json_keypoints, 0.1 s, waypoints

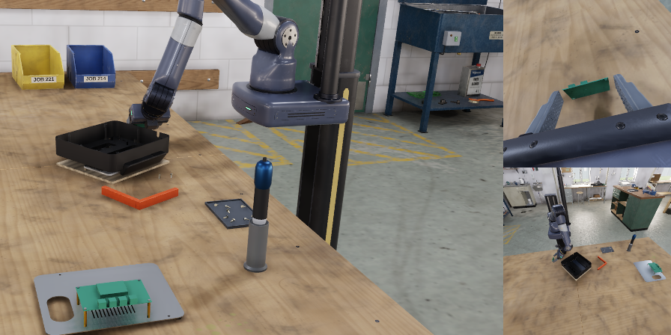R 472 -32 37, -2 -79 -61, -100 2 0, 76. Base. Camera 1053 1990 664, -40 -85 -33, -91 40 8
{"arm": {"points": [473.9, 63.2, 110.4, 519.8, -33.1, 37.3, 423.7, -31.0, 37.4]}, "base": [0.0, 0.0, 0.000]}

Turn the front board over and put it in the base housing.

{"arm": {"points": [474.8, 58.1, 107.1, 520.0, -37.9, 33.3, 423.9, -35.1, 33.4]}, "base": [0.1, -0.6, 0.000]}
